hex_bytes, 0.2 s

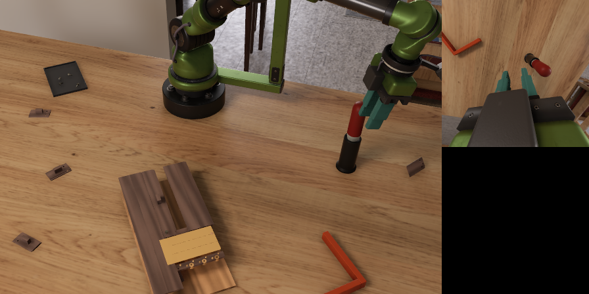R 301 641 786, -17 98 4, -17 -7 98, 27. Camera 856, 0 68 74, 100 -1 0

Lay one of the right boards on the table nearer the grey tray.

6368479258F278A6B5B6E
